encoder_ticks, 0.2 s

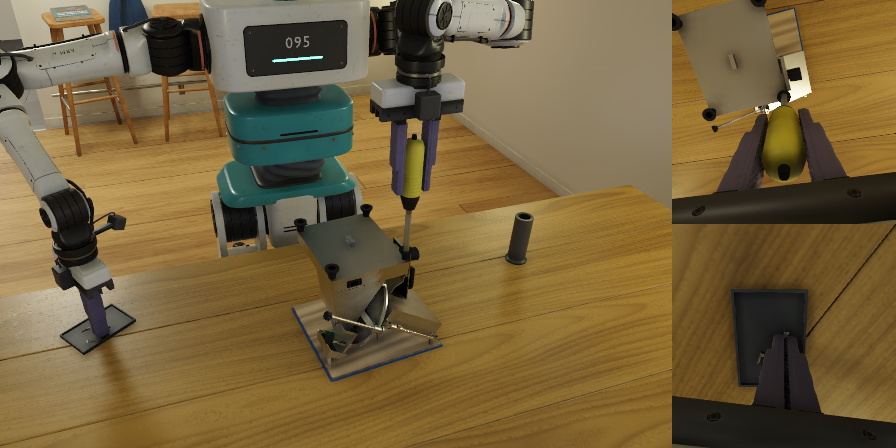R joints 79 83 -113 108 -103 59 -90, 334 -444 15, 0 0 -100, 88 47 0, 2. L joints 104 20 -86 78 -79 101 -120, 508 91 330, 1 0 -100, -1 100 0, 34. Torso joints 387. Base. Camera 1229 -258 753, -81 25 -53, 30 96 0
2945,2997,766,3273,878,2714,1022,2,3234,2280,1067,2933,1148,3197,678,34,387,0,0,2048

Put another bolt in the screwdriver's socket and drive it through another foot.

2954,3006,776,3288,881,2733,1024,0,3237,2280,1069,2930,1151,3202,676,24,387,0,0,2048
